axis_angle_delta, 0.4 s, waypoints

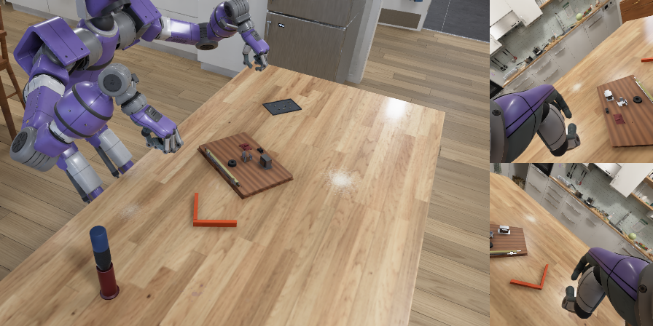R 507 -290 1039, 0 0 -100, 99 17 0, 6, tips 19 32 107, 18 64 109, 7 43 75, -10 40 66. L 513 288 1038, 0 0 -100, -98 18 0, 5, tips 18 -32 106, 18 -61 108, 6 -44 74, -10 -40 66. Base. Camera 1029 -1034 1717, -29 73 -62, 91 42 8

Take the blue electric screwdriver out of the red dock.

right position: 0.0 0.0 0.0; gripper: 4.5; thumb: 5.0 5.4 -2.0; index: 1.5 8.1 -1.4; middle: -0.2 10.8 3.0; ring: -1.0 9.8 3.8
left gripper: 0.6; thumb: 0.0 0.0 0.0; index: 0.0 0.0 0.0; middle: 0.0 0.0 0.0; ring: 0.0 0.0 0.0
